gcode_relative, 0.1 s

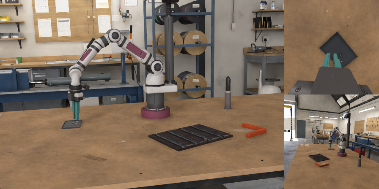R 87 -458 50, -6 -6 -100, -77 -63 8, 11. Camera 1698 -378 447, -97 17 -18, 18 98 -3

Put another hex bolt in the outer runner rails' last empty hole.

G91 G1 X-6.0 Y-3.2 Z-0.2 A0.1 B-0.5 C-2.7 S11.1
